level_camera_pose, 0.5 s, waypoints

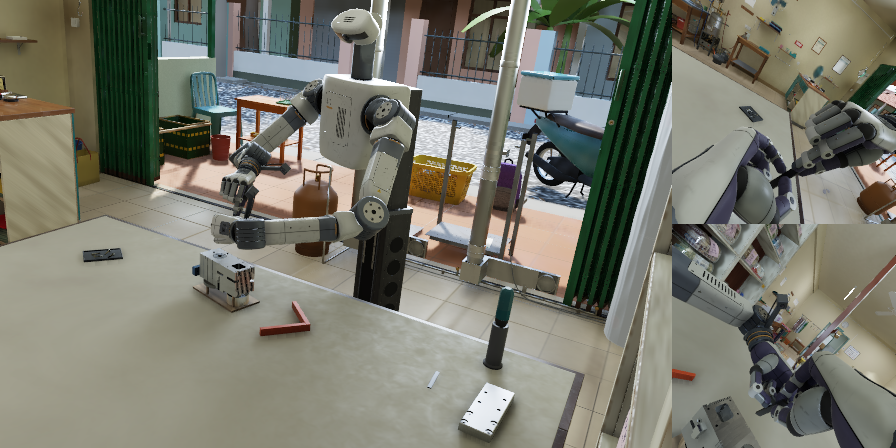R -230 535 1529, -13 86 -50, -15 -51 -84, 0, tips 15 37 125, 16 55 126, 7 43 74, -10 40 66, -21 39 60. L -232 566 1520, 17 34 92, 98 0 -18, 0, tips 18 -37 106, 18 -58 108, 7 -45 64, -10 -43 56, -22 -41 52. Base. Camera 778, 3 34 94, 100 -9 0
R442634632487586450485449416000t500500500i500500500m500500500r500500500l500500500 L442642630517534592598500482000t500500500i500500500m500500500r500500500l500500500 B500500500

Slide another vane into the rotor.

Rt501512496i502488496m500500497r500500497l500500498 L442642630517534592598500482011t500509501i499492500m500501508r500502506l501502505
